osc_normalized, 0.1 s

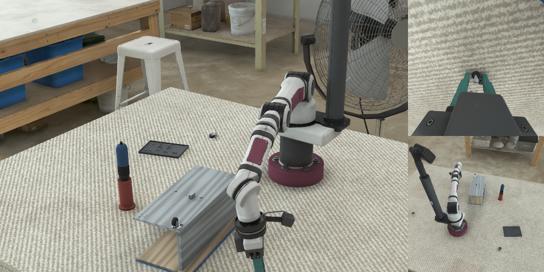R 524 218 16, -9 14 -99, -84 -55 0, 29. Camera 1475 824 887, -71 -57 -41, -61 79 -3

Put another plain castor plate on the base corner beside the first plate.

[0.000, 0.000, 0.000, 0.000, 0.000, 0.000, 0.28]
